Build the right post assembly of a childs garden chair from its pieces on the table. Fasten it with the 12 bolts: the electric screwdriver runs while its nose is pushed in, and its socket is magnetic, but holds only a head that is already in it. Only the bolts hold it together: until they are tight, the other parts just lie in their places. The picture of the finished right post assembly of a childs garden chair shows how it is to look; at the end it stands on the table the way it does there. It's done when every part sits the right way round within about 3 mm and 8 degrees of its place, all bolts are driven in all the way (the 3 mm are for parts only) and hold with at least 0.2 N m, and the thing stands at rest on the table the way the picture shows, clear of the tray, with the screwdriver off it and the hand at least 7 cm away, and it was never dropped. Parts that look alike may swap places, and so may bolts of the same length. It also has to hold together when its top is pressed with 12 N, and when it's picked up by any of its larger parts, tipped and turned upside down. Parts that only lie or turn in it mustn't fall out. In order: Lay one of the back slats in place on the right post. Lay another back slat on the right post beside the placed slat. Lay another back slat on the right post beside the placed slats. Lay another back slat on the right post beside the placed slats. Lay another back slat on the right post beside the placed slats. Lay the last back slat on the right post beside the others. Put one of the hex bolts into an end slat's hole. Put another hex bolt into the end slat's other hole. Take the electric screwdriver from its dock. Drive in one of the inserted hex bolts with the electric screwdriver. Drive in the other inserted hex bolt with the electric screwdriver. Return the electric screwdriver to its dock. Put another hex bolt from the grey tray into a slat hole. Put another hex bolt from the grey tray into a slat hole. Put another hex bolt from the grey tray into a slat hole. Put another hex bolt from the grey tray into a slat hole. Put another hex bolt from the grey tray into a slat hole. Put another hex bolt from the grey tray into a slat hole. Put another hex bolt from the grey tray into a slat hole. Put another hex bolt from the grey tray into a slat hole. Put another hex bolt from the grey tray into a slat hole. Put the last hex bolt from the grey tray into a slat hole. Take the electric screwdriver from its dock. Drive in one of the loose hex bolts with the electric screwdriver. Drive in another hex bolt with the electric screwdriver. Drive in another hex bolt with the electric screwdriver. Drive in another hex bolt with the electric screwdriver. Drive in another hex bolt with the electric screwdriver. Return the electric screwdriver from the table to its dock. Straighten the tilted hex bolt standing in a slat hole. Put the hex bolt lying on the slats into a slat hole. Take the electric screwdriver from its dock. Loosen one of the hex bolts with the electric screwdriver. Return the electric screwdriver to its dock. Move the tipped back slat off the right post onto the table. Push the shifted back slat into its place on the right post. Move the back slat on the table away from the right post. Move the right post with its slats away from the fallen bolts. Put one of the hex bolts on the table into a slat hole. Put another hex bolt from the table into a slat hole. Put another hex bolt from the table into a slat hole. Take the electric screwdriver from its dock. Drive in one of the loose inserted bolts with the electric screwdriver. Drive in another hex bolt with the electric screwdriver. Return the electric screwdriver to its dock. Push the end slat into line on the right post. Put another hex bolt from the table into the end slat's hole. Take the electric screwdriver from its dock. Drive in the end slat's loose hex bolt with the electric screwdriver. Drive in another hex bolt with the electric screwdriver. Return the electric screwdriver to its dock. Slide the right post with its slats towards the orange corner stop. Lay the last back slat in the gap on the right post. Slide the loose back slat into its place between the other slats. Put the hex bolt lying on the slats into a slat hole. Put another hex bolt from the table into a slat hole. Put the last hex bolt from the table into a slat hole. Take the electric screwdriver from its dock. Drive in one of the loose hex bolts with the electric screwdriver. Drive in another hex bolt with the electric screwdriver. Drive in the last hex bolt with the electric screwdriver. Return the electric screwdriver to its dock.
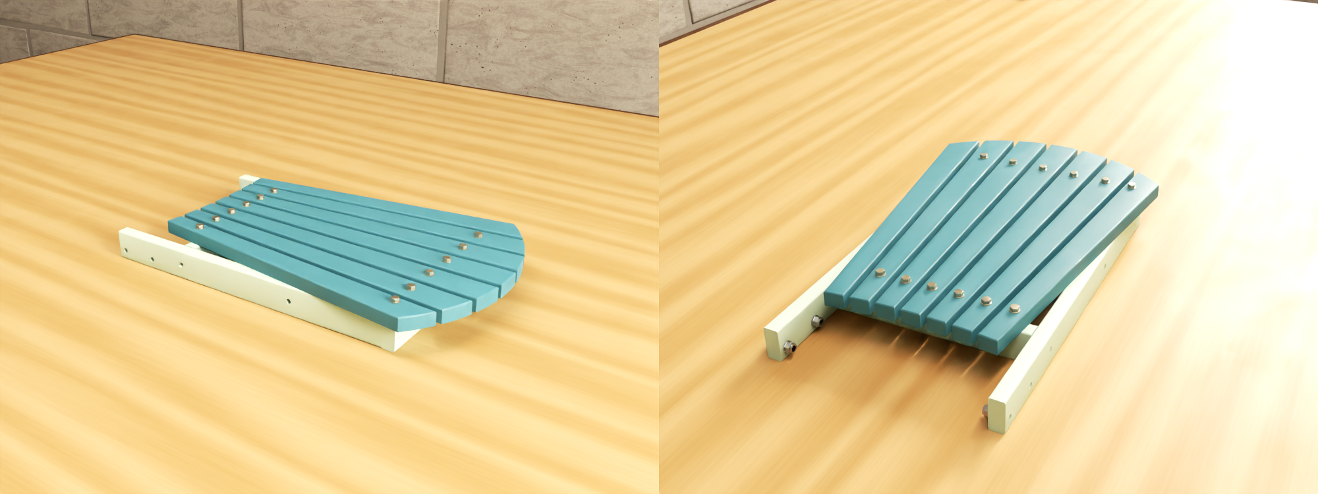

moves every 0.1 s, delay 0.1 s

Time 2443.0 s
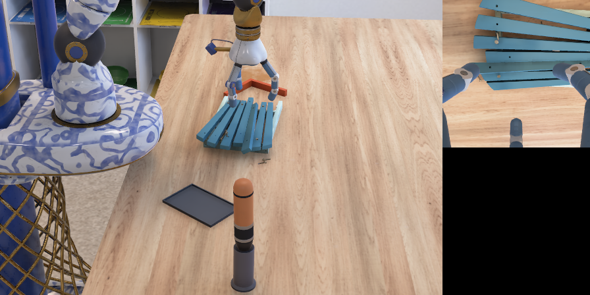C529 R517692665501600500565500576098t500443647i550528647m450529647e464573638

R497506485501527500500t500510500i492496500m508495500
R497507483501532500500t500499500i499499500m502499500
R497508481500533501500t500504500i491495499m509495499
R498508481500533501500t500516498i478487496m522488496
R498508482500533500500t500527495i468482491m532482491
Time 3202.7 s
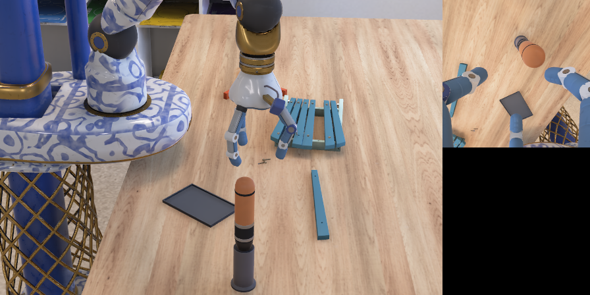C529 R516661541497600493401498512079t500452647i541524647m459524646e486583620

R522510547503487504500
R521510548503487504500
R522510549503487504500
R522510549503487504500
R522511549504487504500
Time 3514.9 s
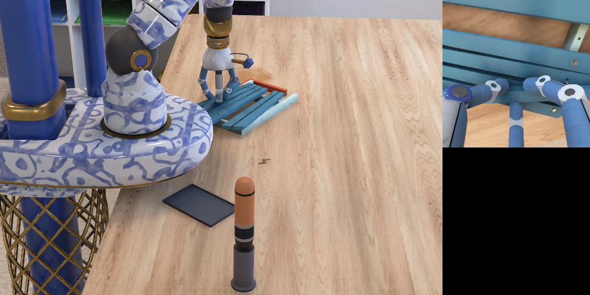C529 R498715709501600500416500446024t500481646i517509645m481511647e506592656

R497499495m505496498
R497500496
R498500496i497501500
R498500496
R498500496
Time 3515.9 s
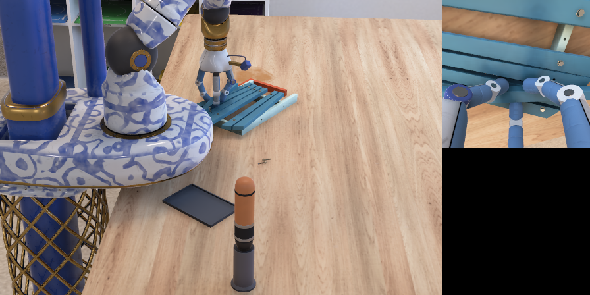C529 R496715706501600500416500446024t500481646i516509646m481511647e505590654

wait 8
Rm506497498
hold
hold
Ri497501499
hold
hold
hold
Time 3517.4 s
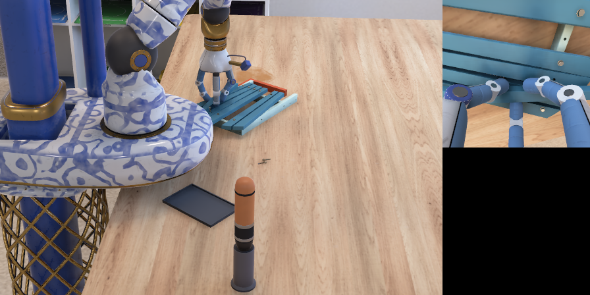C529 R496715706501600500416500446024t500481646i516509645m481511647e505590654

hold
hold
hold
hold
Rm506496498
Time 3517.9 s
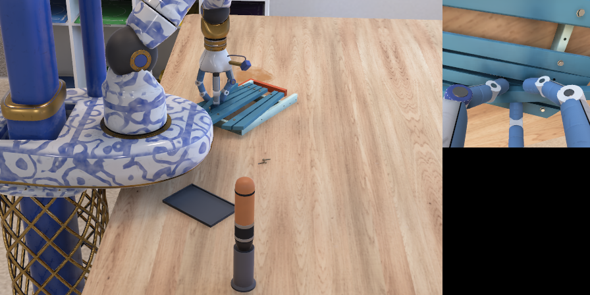C529 R496715706501600500416500446024t500481646i516509645m481511647e505590654

hold
hold
hold
hold
hold
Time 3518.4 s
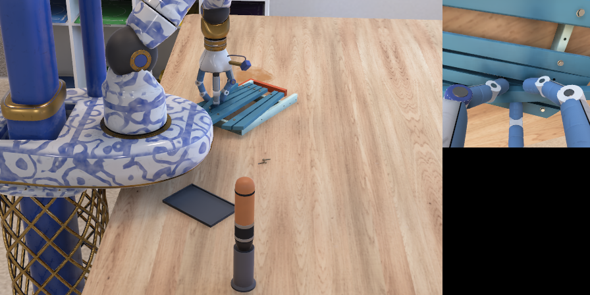C529 R496715706501600500416500446024t500481646i516509645m481511647e505590654

hold
hold
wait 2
Rm506496497
hold
hold
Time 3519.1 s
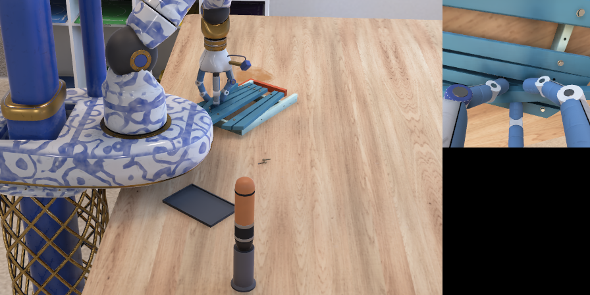C529 R496715706501600500416500446024t500481646i516509645m481511647e505590654

Ri498500499m506497497
hold
hold
hold
hold
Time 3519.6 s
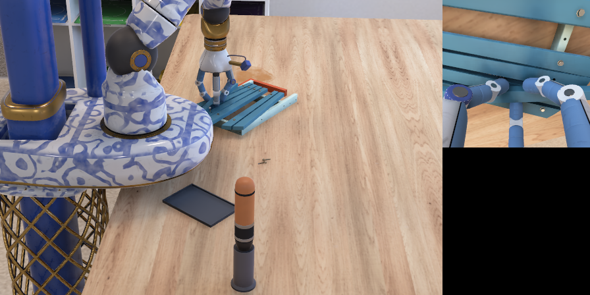C529 R496715706501600500416500446024t500481646i516509645m481511647e505590654

hold
hold
hold
hold
Rt500503499i497499499m507496497
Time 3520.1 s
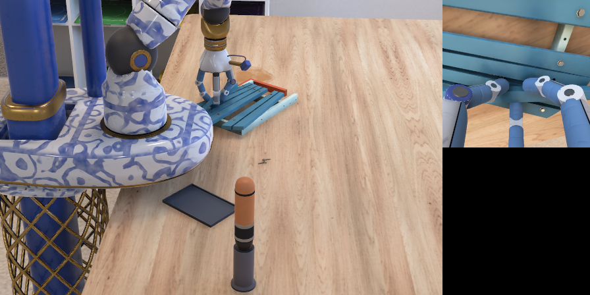C529 R496715706501600500416500446024t500481646i516508645m481511647e505590654

R500500500t500509497i489495495m515491493
R500501500t500512494i485492492m519489490
Rt500504498i495498498m508495497
Rt500497501i504504502m499500500
Rt500496501i506507503m498500500
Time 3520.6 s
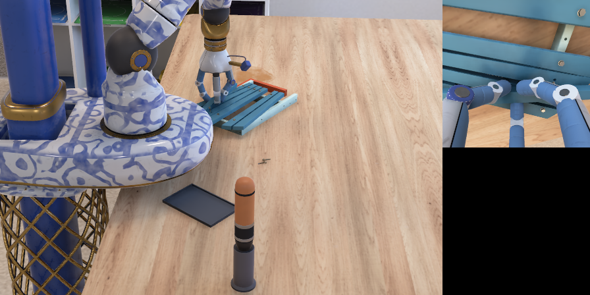C529 R496715706501600500416500446018t500483645i512503642m482512647e505590654

Rt500496501i506506503m498500500
Rt500496500i505504501m498500500
hold
Rt500499500m498500500
Rt500499500i501501500m497501500
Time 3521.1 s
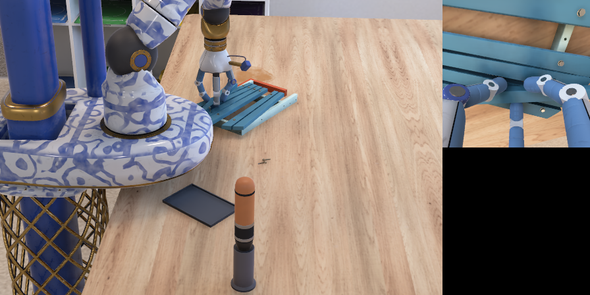C529 R496715706501600500416500446029t500477646i519509645m479512646e505590654

Rm497501500
R500499500t500498500i501501500m496502500
R500497500
R500495500t500498500i502502500
R500492500t500497501i503503501
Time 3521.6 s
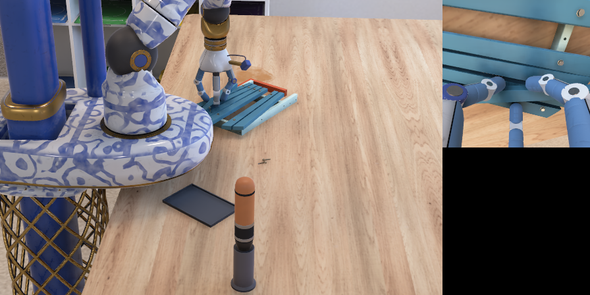C529 R496714706501600500416500446034t500476646i520510645m475514646e505590654

R500489500t500496501i504503501
R499485500t500496501i504503501m499501500
R500483499t500497500i503502501
R500487499
hold
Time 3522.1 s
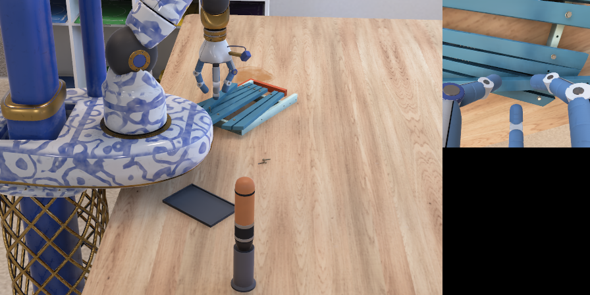C529 R496707706501600500416501446043t500471646i525514646m474515646e503586650

hold
hold
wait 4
R500499500t500499500i501501500m499501500
R500492500t500493500i506504500m494503500
R500482501t500492500i507504500m493504500
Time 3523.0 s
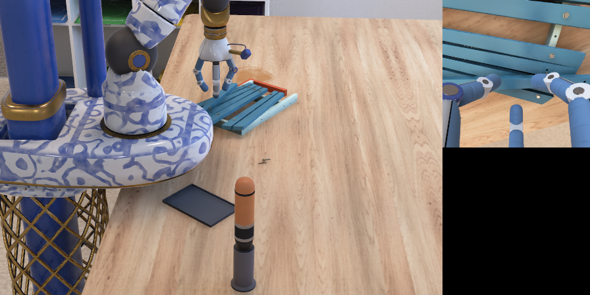C529 R496706706501600500416500446047t500468646i527516647m473516646e503585649

R503476506500501500500
R505475512500503500500i503502500
R506482512500514500500
R503492508500527500500
R502498505500536500500
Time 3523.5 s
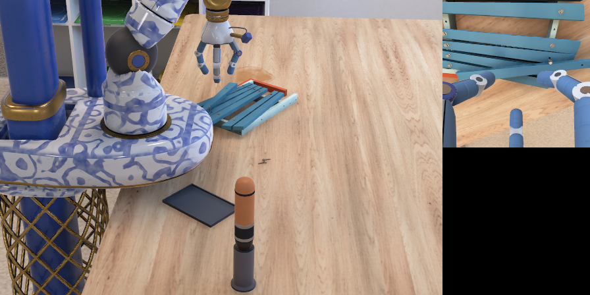C529 R498696710501600500409501458060t500462646i533519647m467519647e500582647

R502499504500538500500
R502499504500538500500
R501499504500538500500
R501499504500539500500
R501499504500539500500
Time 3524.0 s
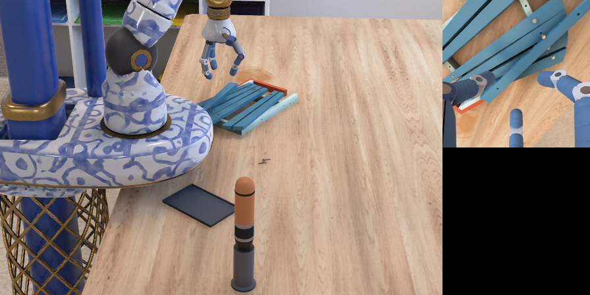C529 R498696712500600499403500525060t500462646i533519647m467519647e495580650

R502499504500538500500
R502500504500538500500
R502500504500538500500
R502499504500538500500
R502499504500539500500
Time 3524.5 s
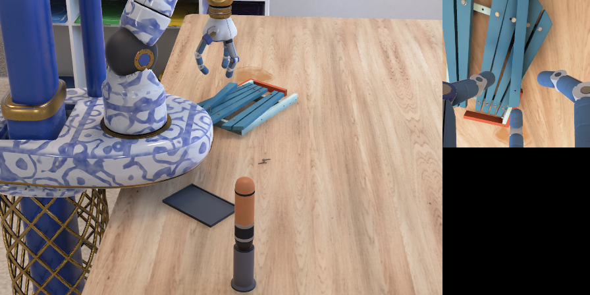C529 R499696715500600499442500581060t500462646i533519647m467519647e490579654

R502500504500539500500
R501500504500538500500
R501499504500538500500
R502499504500538500500
R502500504500538499500
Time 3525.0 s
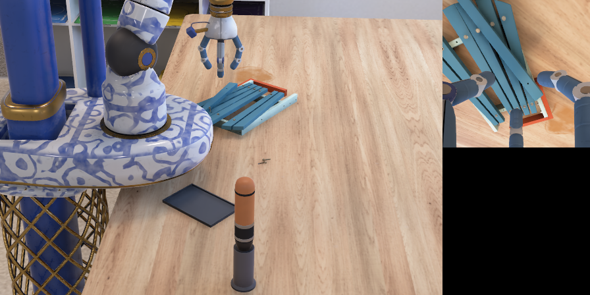C529 R500695717499600499508501600060t500462646i533519647m467519647e486579658

R502500504500538500500
R502499504500539500500
R502500504500539500500
R502500504500538500500
R502500504500538500500
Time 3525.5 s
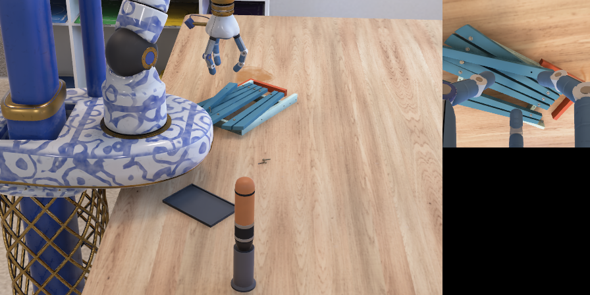C529 R501695719499600500571501571060t500462646i533519647m467519647e481579661

R502500504500538500500
R501500504500539499500
R501500503500539499500
R502500503500538500500
R502500504500538500500
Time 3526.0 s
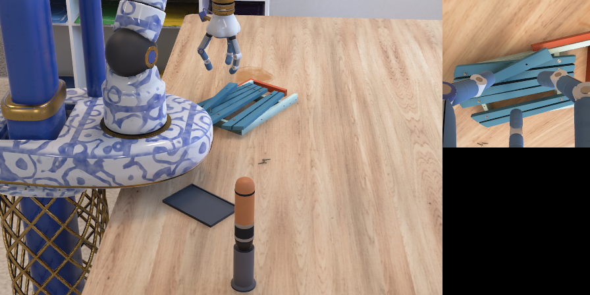C529 R502696721499600500600501508060t500462646i533519647m467519647e477579665

R501500504500538500500
R501500504500538500500
R502500504500538500500
R502500504500538500500
R501500505500538499500
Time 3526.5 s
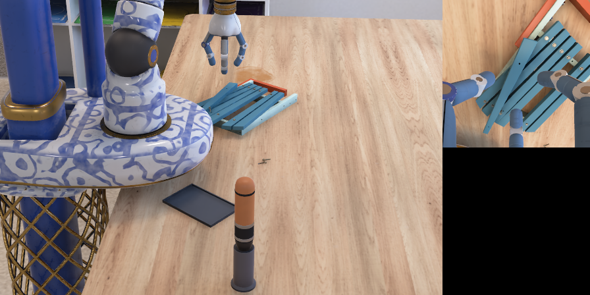C529 R503696723499600500582501443060t500462646i533519647m467519647e473581668

R501500505500539499500
R502501504500539500500
R502501503500538500500
R503502506500533500500
R503503509500526500500
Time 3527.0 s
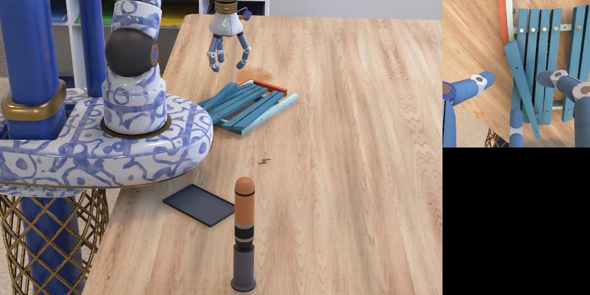C529 R503696725500600500527500404060t500462646i533519647m467519647e468583672

R504507510500516500500
R503510509
R502509505
hold
hold
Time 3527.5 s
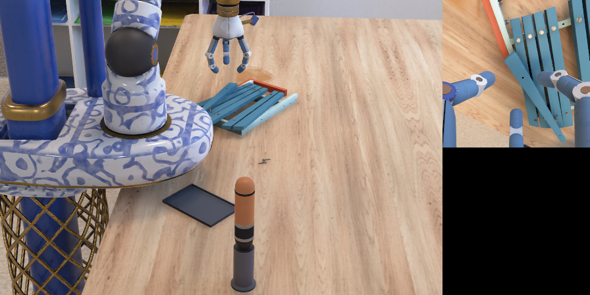C529 R505700730500600500507500400060t500462646i533519647m467519647e468587677

hold
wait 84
R500501500t500502500i498499500m502499500
R499507499499500498500i497498500m503498500
R498514498498500496500t500509498i488493497m512493497
R497518498498499496500t500518494i477487491m522487491
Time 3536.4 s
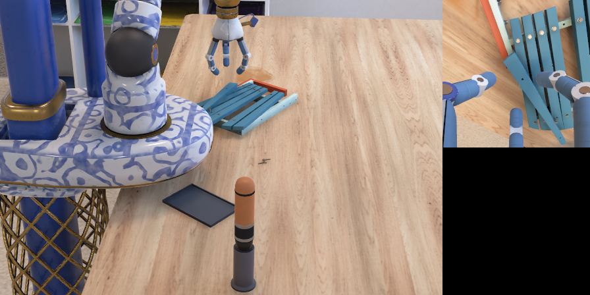C529 R504702729501600500508500400055t500464646i531518647m469518646e468587678

R497518499498499496500t500521493i475485489m525486489
R498515498498500496500t500494502i508505503m492505503
R498511499499500497500t500486505
R499506499
R500502499
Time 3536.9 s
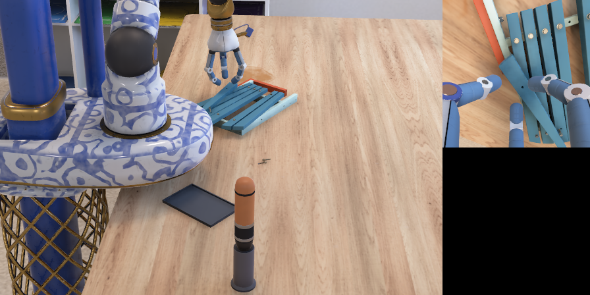C529 R503710728508600497508496400043t500468646i525515646m475515646e464591682

hold
Rm499500500
Ri501500500
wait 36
R500500500
R500502500
R500505501
R500506501
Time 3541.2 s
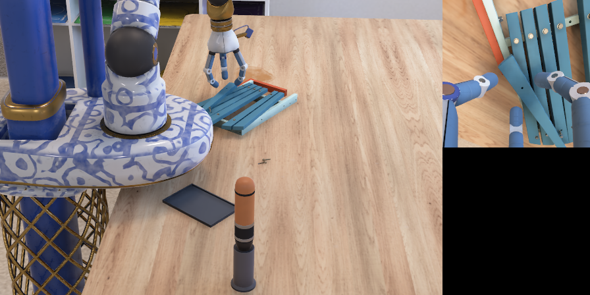C529 R503710728508600497508496400052t500466646i529517647m471517646e465592683

R500506500
R500505499
R500505499
R499505500
R499504500
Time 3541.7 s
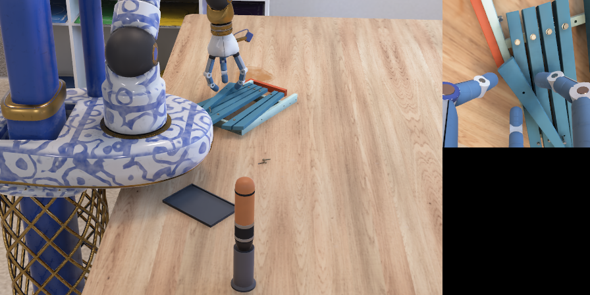C529 R503713728508600497508496400052t500466646i529517647m471517646e465594684

R500503500
R500503499
R500502500
R500502500
hold
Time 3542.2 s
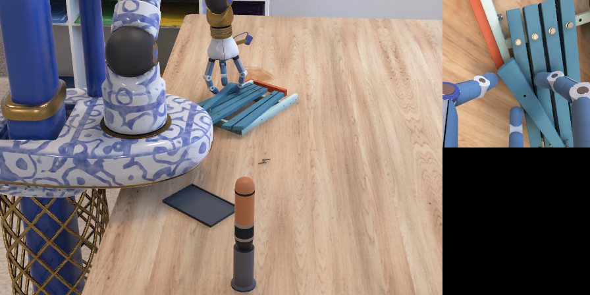C529 R503715729508600497508496400052t500466646i529517647m471517646e465594685

R500501499
R500501499
R500501500
hold
R500500500
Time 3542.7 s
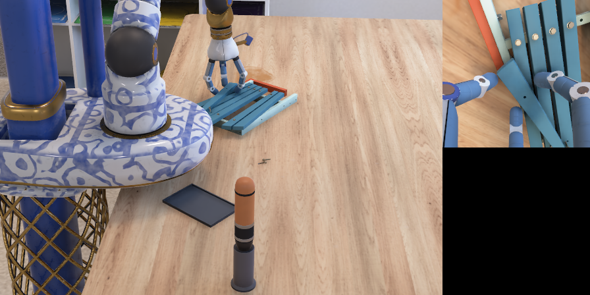C529 R503716728508600497508496400052t500466646i529517646m471517646e465595685

hold
hold
hold
hold
hold
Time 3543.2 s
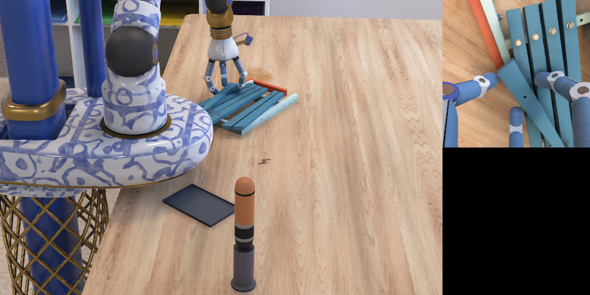C529 R503716728508600497508496400052t500466646i529517646m471517646e465595685

hold
hold
hold
hold
hold
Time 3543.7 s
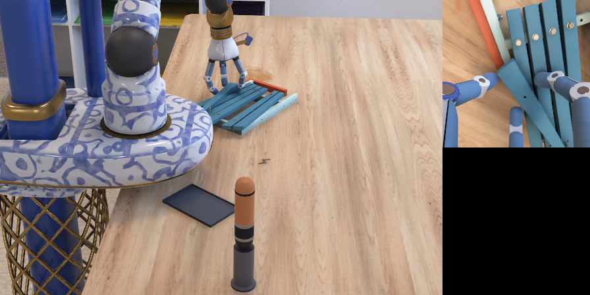C529 R503716728508600497508496400052t500466646i529517646m471517646e465595685

hold
Ri500501501
hold
hold
hold
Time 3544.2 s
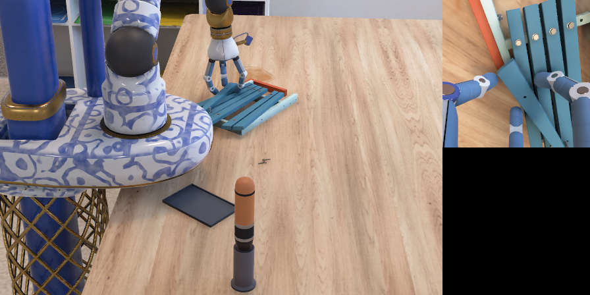C529 R503715728508600497508496400052t500466646i529517647m471517646e465595685

hold
hold
hold
hold
hold
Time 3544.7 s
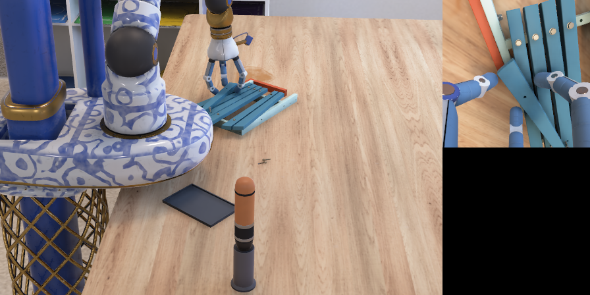C529 R503715728508600497508496400052t500466646i529517647m471517646e465595685

hold
Ri501501500
hold
hold
hold
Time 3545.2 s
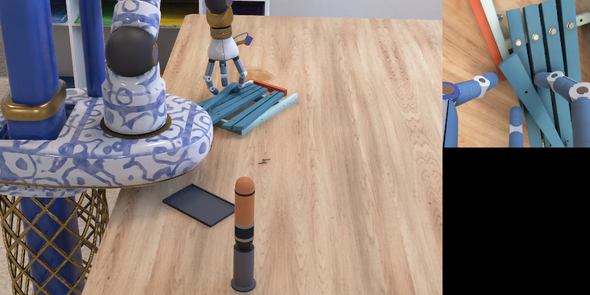C529 R503715728508600497508496400052t500466646i529517647m471517646e465595685

hold
hold
hold
hold
hold
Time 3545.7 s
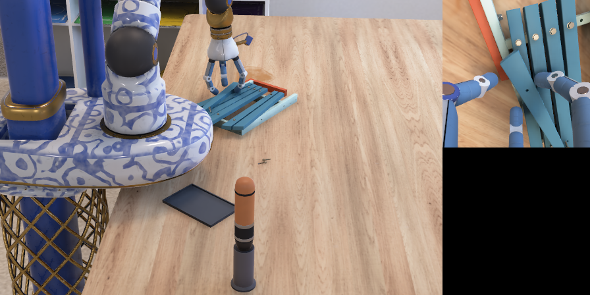C529 R503716728508600497508496400052t500466646i529517647m471517646e465595685

hold
hold
hold
hold
hold
